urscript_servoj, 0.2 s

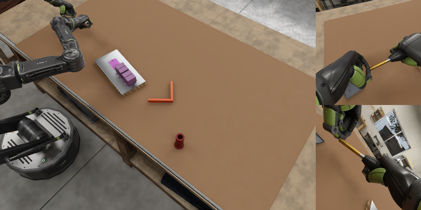R joints 86 32 -91 101 26 -72 63, 618 -101 877, 42 -20 -88, 90 24 37, 0, tips 36 65 102, 20 35 72, 5 34 72, -9 30 67, -20 29 65. L joints 88 28 -83 77 86 -62 58, 591 36 883, -26 -47 -84, -96 6 26, 0, tips 17 -41 106, 19 -52 108, 6 -45 62, -10 -43 56, -22 -42 51. Torso joints 290. Base. Camera -36 -1171 1863, 42 35 -84, 64 -77 0
servoj([1.5072, 0.5502, -1.5901, 1.7621, 0.4520, -1.2556, 1.1072]) # right
rq_move(255) # right
set_thumb([0.036, 0.065, 0.102]) # right
set_index([0.020, 0.035, 0.072]) # right
set_middle([0.005, 0.034, 0.072]) # right
set_ring([-0.009, 0.030, 0.067]) # right
set_little([-0.020, 0.029, 0.065]) # right
servoj([1.5374, 0.4973, -1.4460, 1.3496, 1.5072, -1.0767, 1.0199]) # left
rq_move(255) # left
set_thumb([0.017, -0.041, 0.106]) # left
set_index([0.019, -0.052, 0.108]) # left
set_middle([0.006, -0.045, 0.062]) # left
set_ring([-0.010, -0.043, 0.056]) # left
set_little([-0.022, -0.042, 0.051]) # left
set_torso([0.290])
set_base([0.000, 0.000, 0.0000])

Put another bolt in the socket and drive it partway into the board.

servoj([1.5102, 0.5378, -1.5924, 1.7596, 0.4553, -1.2690, 1.1058]) # right
set_thumb([0.034, 0.074, 0.097]) # right
set_index([0.021, 0.043, 0.055]) # right
set_middle([0.006, 0.042, 0.055]) # right
set_ring([-0.009, 0.040, 0.050]) # right
set_little([-0.021, 0.039, 0.048]) # right
servoj([1.5386, 0.4916, -1.4458, 1.3533, 1.5057, -1.0730, 1.0243]) # left
set_thumb([0.019, -0.052, 0.099]) # left
set_index([0.021, -0.043, 0.103]) # left
set_little([-0.021, -0.041, 0.051]) # left
set_base([0.000, 0.000, -0.0002])
